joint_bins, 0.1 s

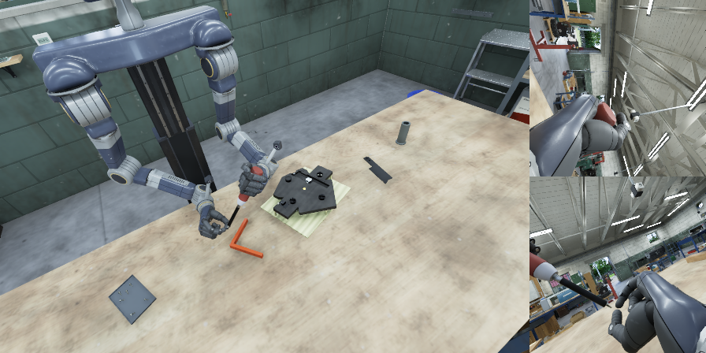R joints -9 -11 -38 70 58 64 8, 424 -11 151, 87 45 -19, 48 -75 45, 0, tips 18 36 105, 19 54 107, 7 45 63, -10 43 56, -22 42 51. L joints 15 -8 -13 91 132 -59 -3, 439 67 378, 1 -75 66, -100 0 2, 0, tips 36 -63 102, 20 -35 72, 6 -34 71, -9 -30 66, -22 -30 63. Torso joints 683. Base. Camera 941 -76 829, -67 30 -68, 50 86 -12

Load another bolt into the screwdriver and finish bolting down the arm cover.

127 123 131 131 124 126 128 1 128 128 128 128 128 128 128 128 129 128 127 129 128 128 129 129 127 130 130 125 128 130 1 128 128 128 128 128 128 128 128 128 128 128 128 128 128 128 128 128 128 128
